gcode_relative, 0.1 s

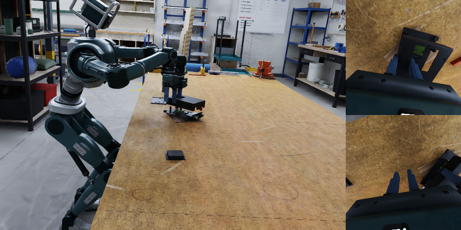R 439 -271 142, 0 0 -100, 0 100 0, 22. L 496 -125 96, 0 0 -100, 64 77 0, 28. Base. Camera 416 -1718 511, 4 95 -30, 100 -2 6

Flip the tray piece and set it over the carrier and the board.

T2 G91 G1 X-0.2 Y-0.5 Z-2.8 A0.0 B0.0 C0.0 S0.0
